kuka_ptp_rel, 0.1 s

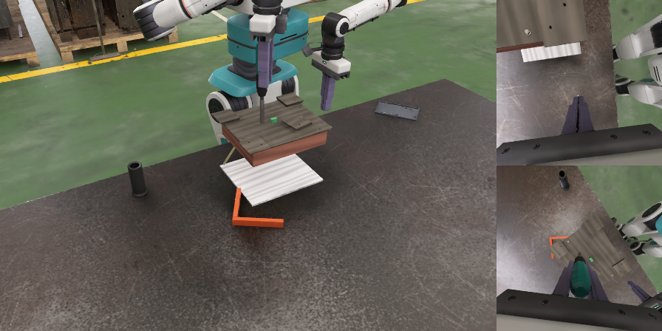R joints 89 69 -63 107 -83 115 -172, 402 -366 333, 1 0 -100, -53 85 -1, 27. L joints 85 4 -97 96 -96 83 -11, 364 -55 130, 0 0 -100, -97 23 0, 2. Torso joints 393. Base. Camera 1111 -1067 802, -60 54 -59, 67 74 0

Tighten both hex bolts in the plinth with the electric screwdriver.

R: GRIP(16.7)
L: GRIP(0.1)
